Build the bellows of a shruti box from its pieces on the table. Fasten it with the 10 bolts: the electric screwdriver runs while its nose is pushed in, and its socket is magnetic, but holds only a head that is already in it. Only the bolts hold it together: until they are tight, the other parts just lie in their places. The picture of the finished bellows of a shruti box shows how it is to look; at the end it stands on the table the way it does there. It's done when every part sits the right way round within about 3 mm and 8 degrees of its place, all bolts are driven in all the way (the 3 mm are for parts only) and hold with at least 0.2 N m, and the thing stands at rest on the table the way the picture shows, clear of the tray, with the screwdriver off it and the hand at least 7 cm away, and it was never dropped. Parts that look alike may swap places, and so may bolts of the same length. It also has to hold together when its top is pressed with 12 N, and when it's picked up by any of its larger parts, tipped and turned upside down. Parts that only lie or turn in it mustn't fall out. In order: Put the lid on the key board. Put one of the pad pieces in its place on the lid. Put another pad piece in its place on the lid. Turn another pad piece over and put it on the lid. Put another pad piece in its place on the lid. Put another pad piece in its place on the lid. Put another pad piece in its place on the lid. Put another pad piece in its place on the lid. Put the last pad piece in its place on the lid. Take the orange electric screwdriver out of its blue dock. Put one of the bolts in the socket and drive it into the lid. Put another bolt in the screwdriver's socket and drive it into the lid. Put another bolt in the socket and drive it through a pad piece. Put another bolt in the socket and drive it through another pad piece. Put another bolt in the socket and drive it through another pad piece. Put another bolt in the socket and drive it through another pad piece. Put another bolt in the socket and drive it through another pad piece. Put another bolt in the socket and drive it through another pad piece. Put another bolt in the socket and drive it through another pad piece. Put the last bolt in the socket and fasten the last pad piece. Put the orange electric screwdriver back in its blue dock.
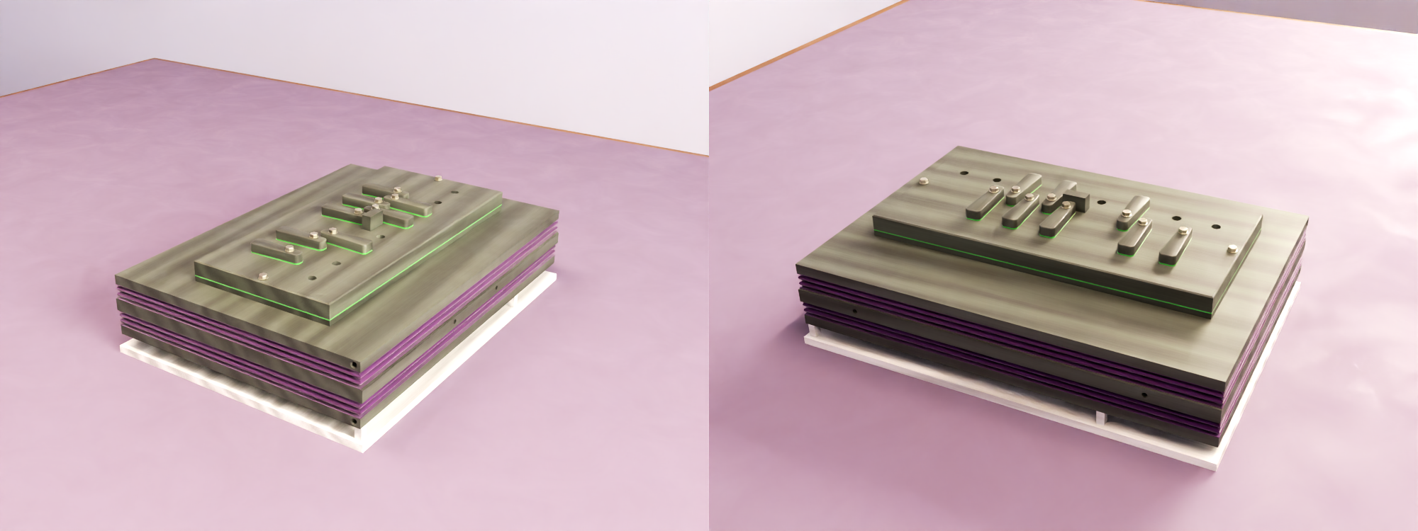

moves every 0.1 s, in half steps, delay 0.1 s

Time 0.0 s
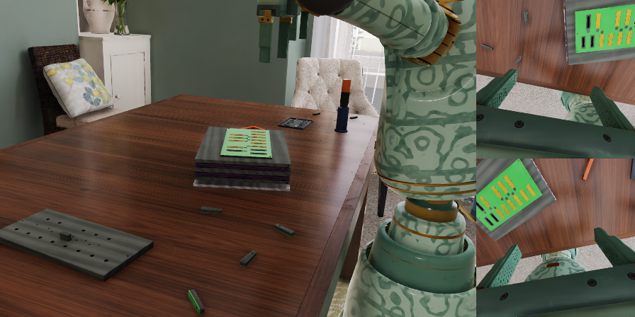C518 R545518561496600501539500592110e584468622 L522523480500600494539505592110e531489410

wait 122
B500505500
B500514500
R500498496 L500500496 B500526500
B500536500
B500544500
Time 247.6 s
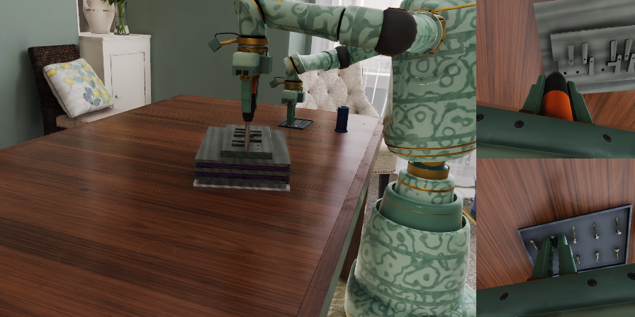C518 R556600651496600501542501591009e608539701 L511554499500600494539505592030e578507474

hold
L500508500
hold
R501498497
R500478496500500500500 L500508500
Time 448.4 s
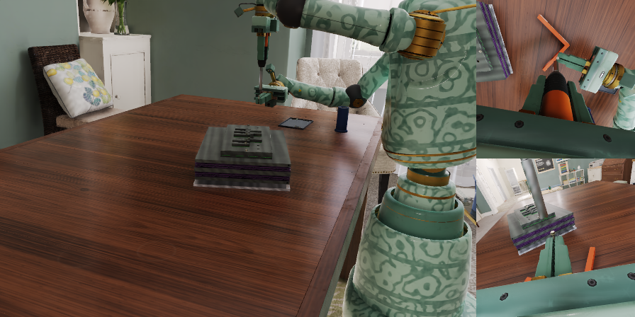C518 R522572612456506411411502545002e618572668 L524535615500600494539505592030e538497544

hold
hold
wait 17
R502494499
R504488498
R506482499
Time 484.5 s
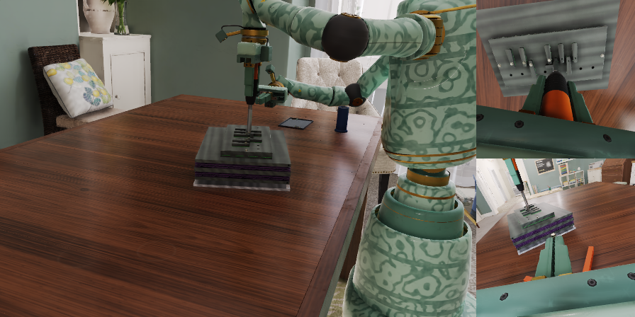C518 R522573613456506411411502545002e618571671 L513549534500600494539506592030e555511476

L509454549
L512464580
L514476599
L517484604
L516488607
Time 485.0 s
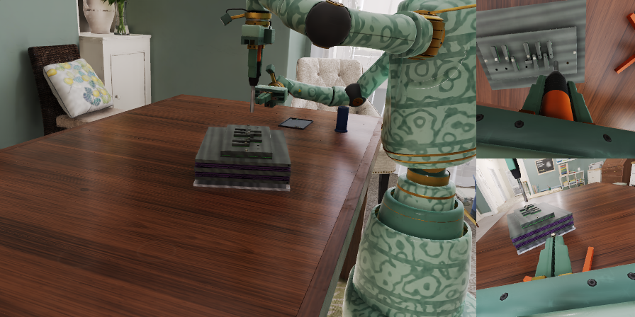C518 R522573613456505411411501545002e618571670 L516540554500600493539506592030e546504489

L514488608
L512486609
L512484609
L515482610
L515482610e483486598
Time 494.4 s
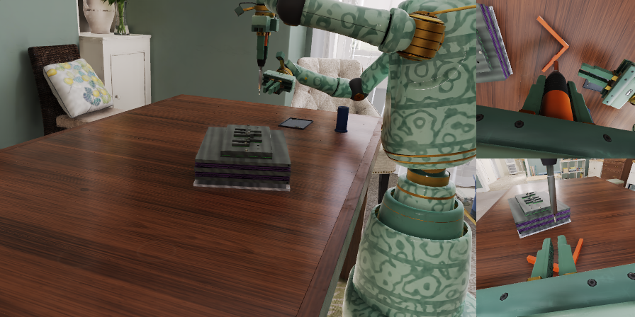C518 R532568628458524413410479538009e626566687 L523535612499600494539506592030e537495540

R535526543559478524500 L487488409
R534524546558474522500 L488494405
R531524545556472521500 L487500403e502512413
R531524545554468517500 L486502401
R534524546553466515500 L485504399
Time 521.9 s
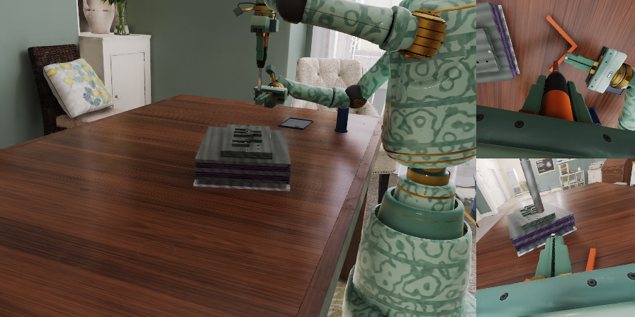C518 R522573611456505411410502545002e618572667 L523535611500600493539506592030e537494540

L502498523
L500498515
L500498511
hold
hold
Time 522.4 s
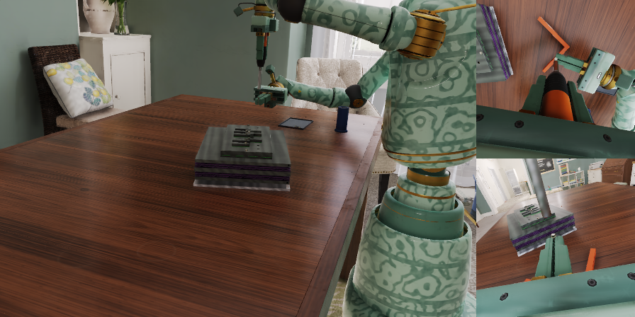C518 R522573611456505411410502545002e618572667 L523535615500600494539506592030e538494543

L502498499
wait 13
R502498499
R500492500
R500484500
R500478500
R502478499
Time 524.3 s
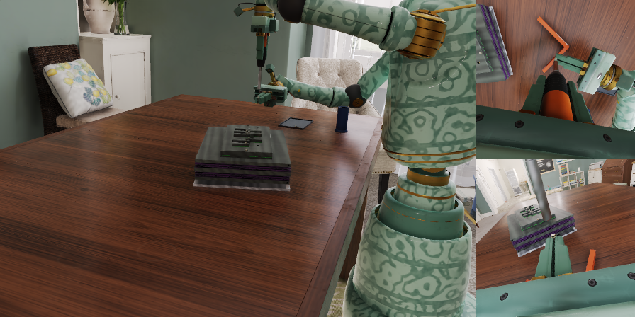C518 R521571611456506411410502545002e617572668 L523535615500600494539506592030e538494544

R502480499
R502484499
R502486499
R502486499
R502486499
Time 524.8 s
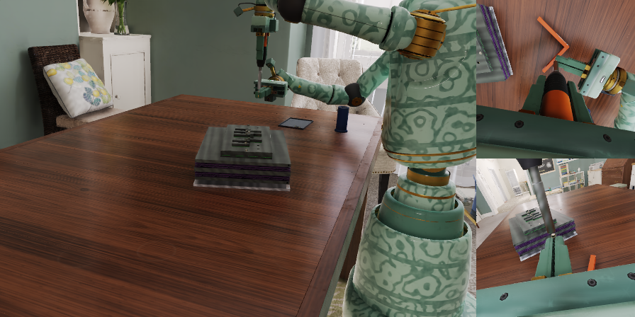C518 R522567611456506411410502545002e617571669 L523535615500600494539506592030e538494544

R502484499
R502482499
R502482499
R501484497
hold
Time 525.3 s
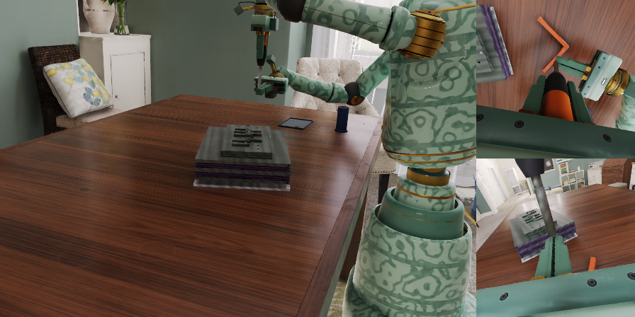C518 R522564611456507411411502545002e616570670 L523534615499600494539506592030e538493544

R501494497
R502498499
R502504499
R501508502
R501506502
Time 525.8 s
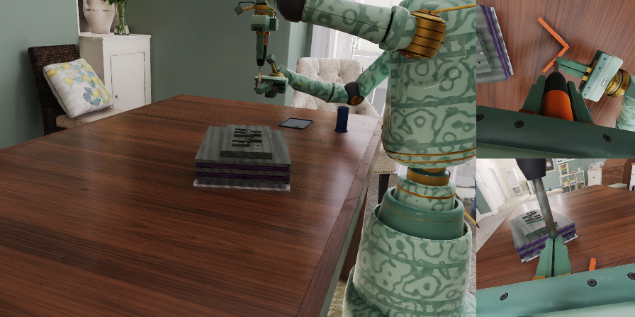C518 R522564611456506411410502545001e617570670 L523535615499600493539506592030e538494544

hold
hold
hold
hold
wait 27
R500500500500500500514
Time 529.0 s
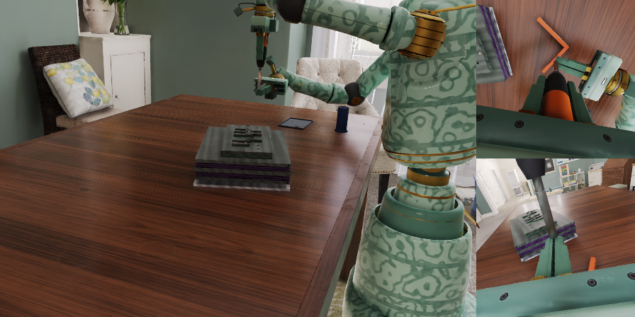C518 R522565611456505410410502544002e617570669 L523535615499600494539506592030e538494543

R500500500500500500512
hold
hold
R503498501
R512496517
R523496536501500497496
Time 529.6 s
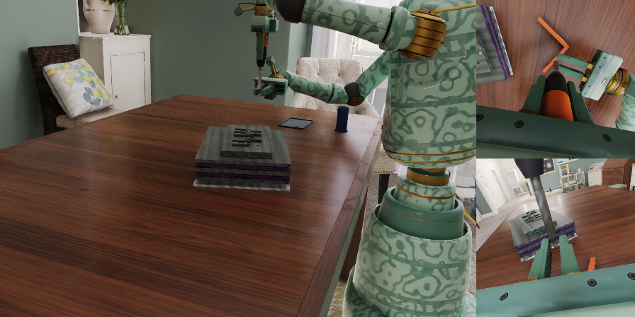C518 R522565611456505410410502544014e617570670 L523535615499600494539506592030e538494544

R533500553504502485500
R538508555508504470500 L501496497
R539518542514508454500 L497494479
R538524525519512445500 L494492457e493504459
R534526517522516442500 L491492427
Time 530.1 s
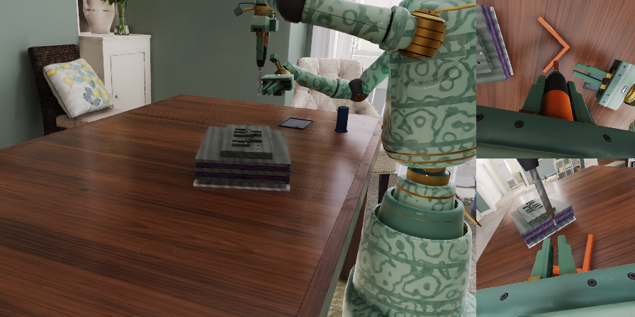C518 R531568623455524414415520549009e624565686 L523535612499600494539506592030e537494539

R532528518522518442500 L491494407
R534526522522522442500 L490492395
R537524523523526444500 L488494391
R539526522524530447500 L487496389
R538528520525532449500 L487498389e517514407
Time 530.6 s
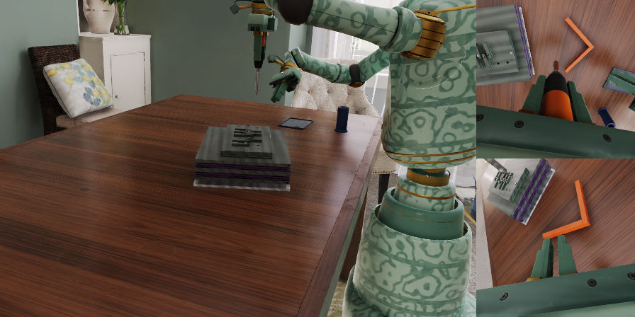C518 R540575629462561431446546570009e623552698 L520534587499600494539505592030e538495514

R537526523526534451500 L487498389
R536524526529536452500 L486500392
R538524525530540456500 L484502393
R537522523530542460500 L483506396
R539520522532544464500 L487514409
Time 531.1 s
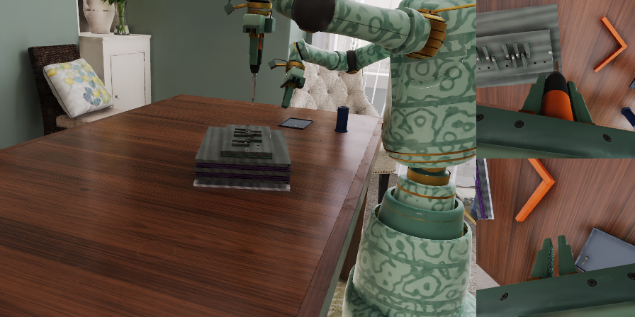C518 R549581634474587457487541590009e618542700 L516534562499600494539505592030e543498496

R539520522533544467500 L493522426
R534518522531540473500 L493526446
R528516518527534477500 L494526463
R520510511521526484500e473484488 L498522477
R514508507516518491500 L500516485
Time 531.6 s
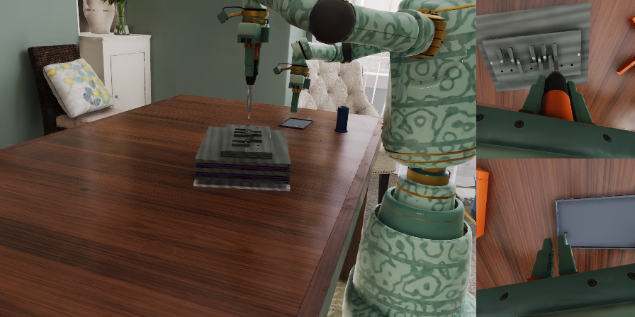C518 R558587640491599492533510594009e609532699 L513541544500600494539506592030e550504483

R511504504510512493500 L501510488
R509500505506508495500 L501504493
R506500504505506498500 L502500495
R503502503
R503502501502500499500
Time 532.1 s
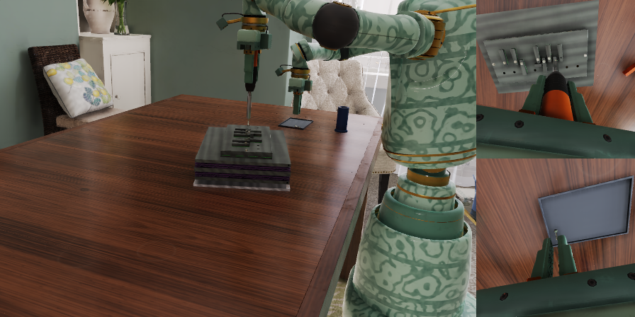C518 R560588641495600501541501591009e607530698 L513543542500600494539506592030e551505481

R502500499
hold
hold
hold
hold
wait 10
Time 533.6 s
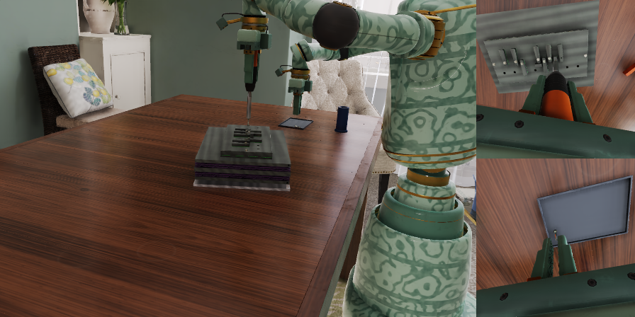C518 R560588641496600501541501591009e607530697 L513543542500600494539506592030e551505481

hold
hold
hold
hold
hold
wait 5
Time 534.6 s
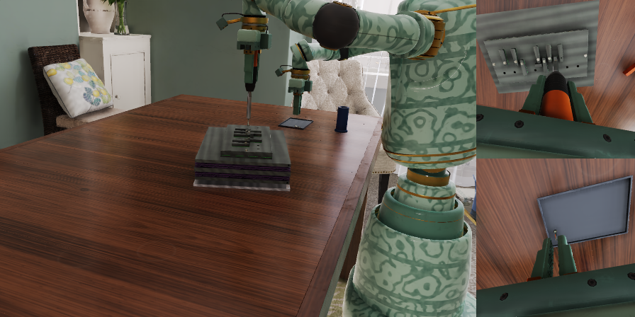C518 R560588641496600501541501591009e607530697 L513543542500600494539506592030e551505481

hold
hold
hold
hold
hold
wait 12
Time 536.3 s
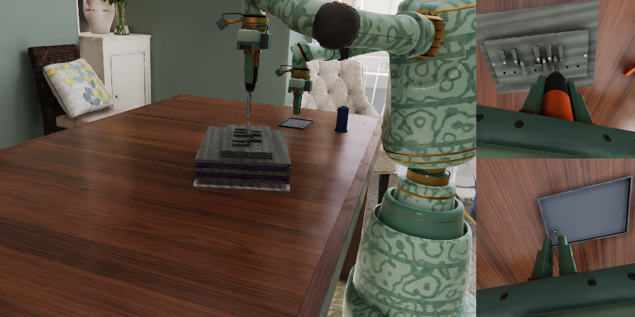C518 R560588641496600501541501591009e607530697 L513543542500600494539506592030e551505481

hold
hold
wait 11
R504506498 L503500501
R507520497 L504504500
R513532494 L505506498
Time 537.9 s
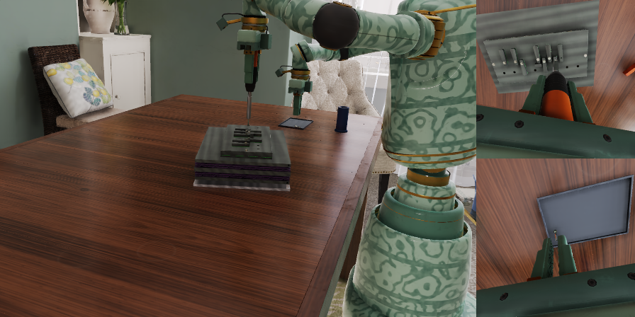C518 R560589641496600501541501591009e607530697 L513544542500600494539506592030e551505481

R515538493 L505506496
R515534493 L503504497
R509524496 L502504499
R504518498 L503502501
R500516500 L503502501
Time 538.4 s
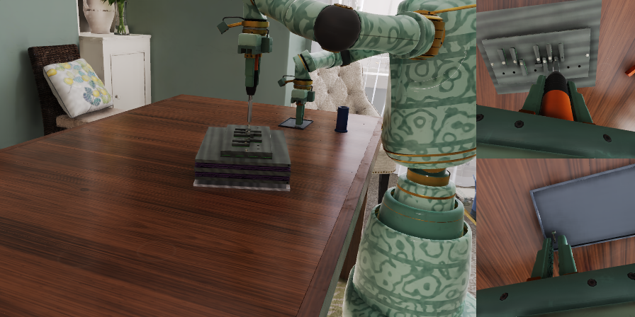C518 R563597640496600501541501591009e608536697 L514546541500600494539506592030e552506480

R500512500 L500502500
R502508499 L500502500
R502506499 L500502500
L502502499
L500502500
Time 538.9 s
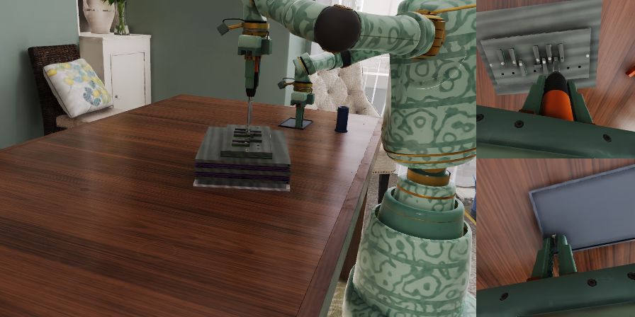C518 R563599640495600501541501591009e609537696 L514547541500600494539506592030e552507480

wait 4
R502506499
hold
hold
L502498499
L502496499
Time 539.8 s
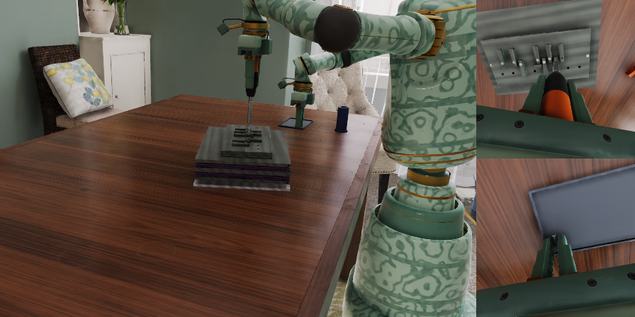C518 R563599640495600501541501591009e609537696 L514547541500600494539506592030e552507480

L500494500
L501494502
L503498501
L503502501
L500504500
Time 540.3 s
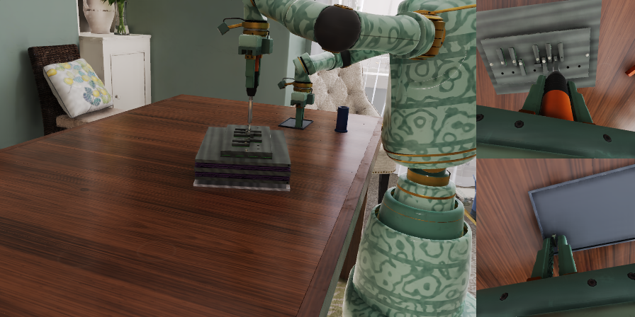C518 R563599640495600501541501591009e609537696 L514547541500600494539506592030e552507480

L500502500
hold
hold
hold
hold
hold
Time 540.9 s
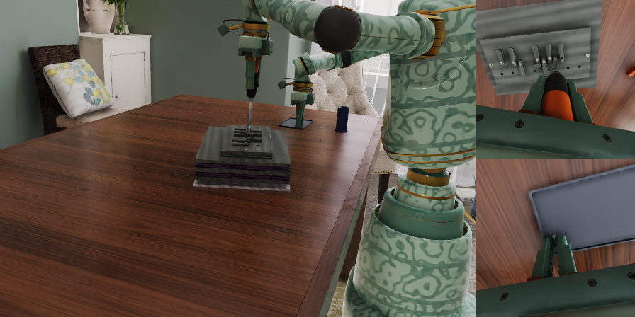C518 R563599640495600501541501591009e609537696 L514547541500600494539506592030e552507480

hold
hold
L500502500
L500506500
L500508500
L500510500
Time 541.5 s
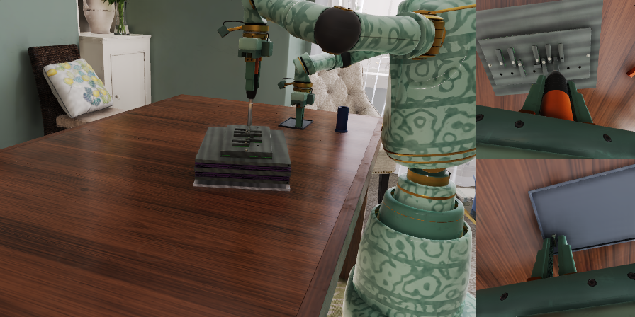C518 R563599640495600501541501591009e609537696 L514548541500600494539506592030e552507480

L500512500
L502514499
L502514499
L500512500
hold
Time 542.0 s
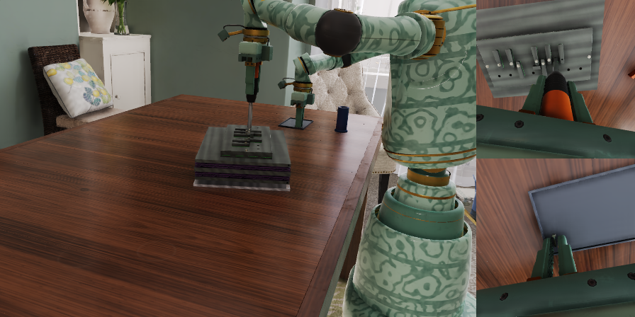C518 R563599640495600501541501591009e609537696 L514551541499600494539506592030e552509480

L500506500
hold
L500508500
hold
hold
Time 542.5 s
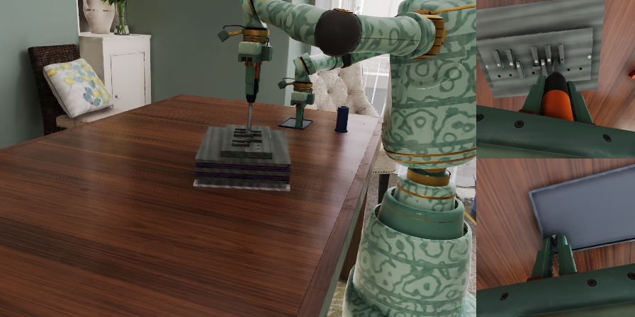C518 R563599640495600501541501591009e609537696 L514551541499600494539506592030e552509480

hold
hold
L500508500
hold
hold
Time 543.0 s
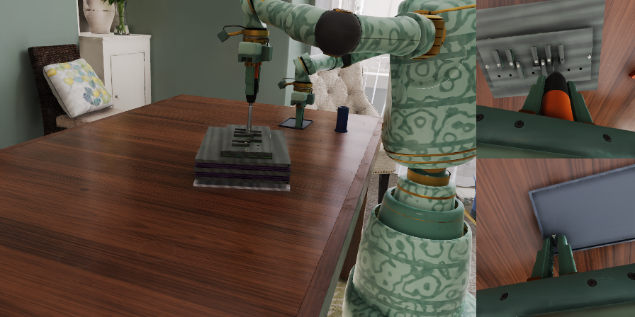C518 R563599640495600501541501591009e609537696 L514551541499600494539506592030e552509480

hold
hold
hold
hold
hold
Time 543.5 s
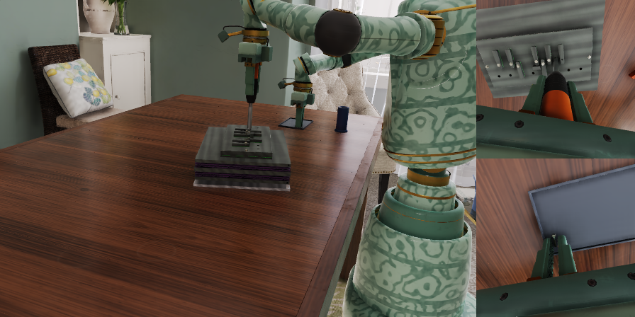C518 R563599640495600501541501591009e609537696 L514551541499600494539506592030e552509480

L500508500
hold
R504500498
R504496500
R504496500
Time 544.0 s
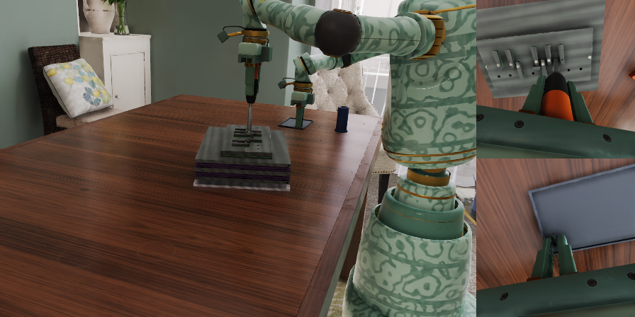C518 R563599639495600501541501591009e609537696 L514551541500600494539506592030e552509480

R503496501 L502508499
hold
hold
R500502500
L500508500
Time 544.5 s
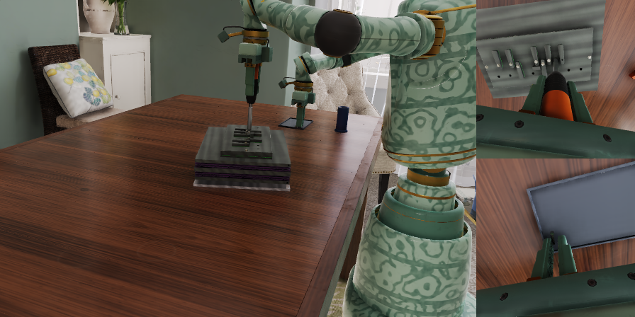C518 R564599640495600501541501591009e609537697 L514551541499600494539506592030e552509480

R502504499
R501504502
R500506500
R500504500
L500508500
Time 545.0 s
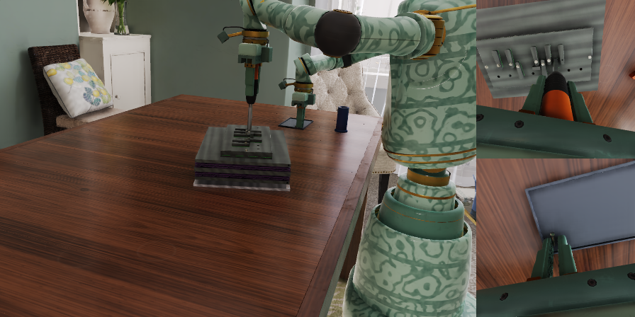C518 R564600640496600501541501591009e609538697 L514552541500600494539506592030e552509480

hold
hold
L502508499
hold
hold
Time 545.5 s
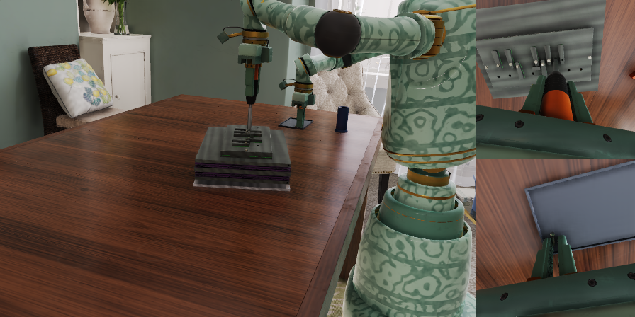C518 R564600640495600501541501591009e609538697 L514552541499600494539506592030e552509480

L500508500
hold
hold
hold
L500508500
